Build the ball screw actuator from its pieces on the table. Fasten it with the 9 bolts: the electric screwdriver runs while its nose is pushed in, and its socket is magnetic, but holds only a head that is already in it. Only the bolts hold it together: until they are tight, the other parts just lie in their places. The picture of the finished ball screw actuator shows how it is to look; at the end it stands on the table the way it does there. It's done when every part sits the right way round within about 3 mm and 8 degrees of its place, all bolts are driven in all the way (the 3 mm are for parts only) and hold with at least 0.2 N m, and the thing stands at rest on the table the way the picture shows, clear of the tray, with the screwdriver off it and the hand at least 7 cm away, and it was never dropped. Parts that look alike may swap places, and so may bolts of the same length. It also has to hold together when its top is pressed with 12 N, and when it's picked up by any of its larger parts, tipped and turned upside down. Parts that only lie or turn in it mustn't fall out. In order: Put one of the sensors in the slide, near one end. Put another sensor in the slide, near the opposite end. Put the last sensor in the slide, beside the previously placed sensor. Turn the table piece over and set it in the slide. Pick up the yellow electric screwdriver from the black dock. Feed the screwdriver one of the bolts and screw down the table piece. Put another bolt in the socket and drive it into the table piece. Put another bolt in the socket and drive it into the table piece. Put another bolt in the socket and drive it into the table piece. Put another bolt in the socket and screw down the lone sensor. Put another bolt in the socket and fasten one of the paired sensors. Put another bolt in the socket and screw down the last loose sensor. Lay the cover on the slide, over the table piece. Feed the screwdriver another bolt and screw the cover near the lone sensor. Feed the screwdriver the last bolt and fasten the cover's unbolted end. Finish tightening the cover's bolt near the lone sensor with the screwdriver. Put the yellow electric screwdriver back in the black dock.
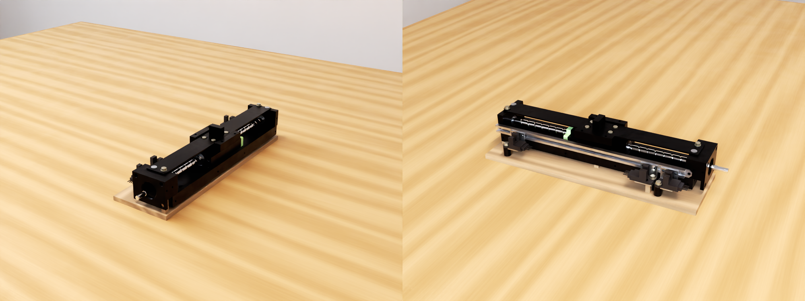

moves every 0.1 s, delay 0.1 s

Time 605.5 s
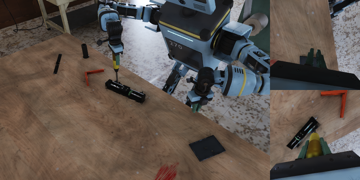C543 R471671498500600500456500590035e450619572 L575688419500600500596500528011e651629406

R499499501
R499499502
hold
R500499500
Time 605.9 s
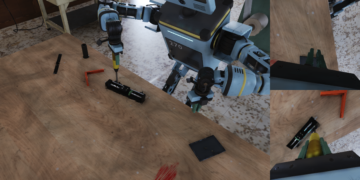C543 R470671498500600500456501590035e450619573 L575688419500600500596500528011e651629406

R501499499
R501500498
hold
R500500501
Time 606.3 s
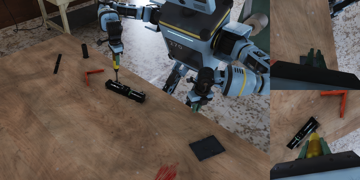C543 R470671498500600500456500590035e450619572 L575688419500600500596500528011e651629406

R499501502
R499502501
hold
hold
